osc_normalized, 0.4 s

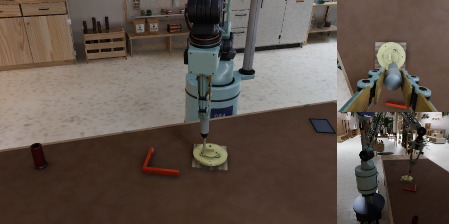R 549 -286 247, -14 11 -98, 85 -50 -18, 36. Base. Camera 1366 -654 736, -83 25 -49, 29 96 0

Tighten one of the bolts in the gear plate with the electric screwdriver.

[0.046, -0.036, -0.011, 0.041, 0.058, 0.002, 0.73, 0.000, 0.000, 0.000]
